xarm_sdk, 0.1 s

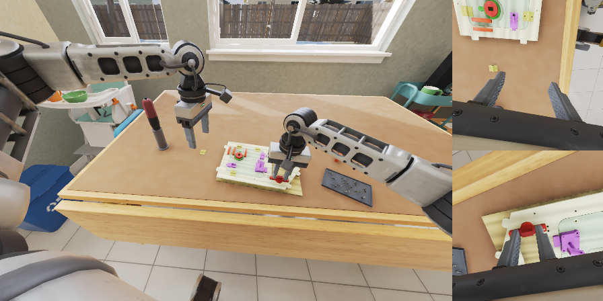R 488 -37 49, 0 -1 -100, -13 99 -1, 26. L 444 231 179, 0 0 -100, -100 3 0, 72. Base. Head 20 42. Camera 119 28 457, 70 25 -67, 34 -94 0
right.set_servo_cartesian([488.5, -37.4, 49.2, -179.7, -0.3, -172.8])
right.set_gripper_position(199)
left.set_servo_cartesian([444.1, 231.2, 178.8, -180.0, 0.0, -91.8])
left.set_gripper_position(559)
base.move(0.0, 0.0, 0.0)
head.move(19.6, 41.9)

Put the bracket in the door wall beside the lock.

right.set_servo_cartesian([486.3, -47.6, 74.6, -179.7, -0.3, -173.0])
left.set_servo_cartesian([459.2, 240.4, 161.4, -180.0, 0.0, -77.3])
base.move(0.0, 0.1, 0.0)
